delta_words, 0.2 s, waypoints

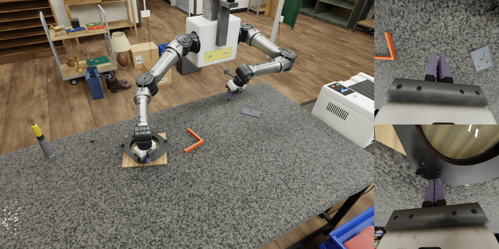R -195 884 772, -1 100 0, 69 0 72, 0. L 250 755 1155, -31 93 20, 86 19 47, 6. Base. Camera 942, 0 65 76, 100 0 0

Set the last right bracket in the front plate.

R down 1 close 1 L open 2 B500500500
